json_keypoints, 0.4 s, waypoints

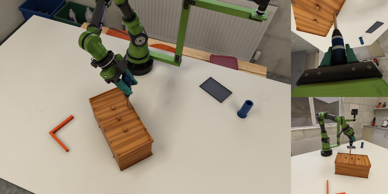R 386 130 317, 0 61 -79, -100 0 1, 38. Camera 871 370 1014, -54 -20 -82, -36 93 1
{"arm": {"points": [386.6, 56.6, 411.9, 415.3, 130.2, 317.0, 357.0, 130.3, 317.4]}}

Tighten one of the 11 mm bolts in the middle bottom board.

{"arm": {"points": [382.2, 59.7, 406.7, 406.0, 133.2, 311.7, 357.7, 133.3, 312.0]}}
